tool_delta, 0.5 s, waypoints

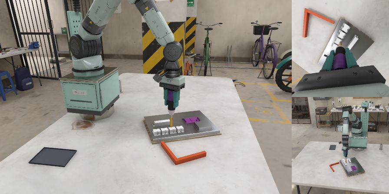R 102 355 802, 0 100 0, -80 0 60, 33. Camera 1271, -1 37 93, 100 2 0

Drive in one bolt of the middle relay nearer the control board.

R500500505500500501468
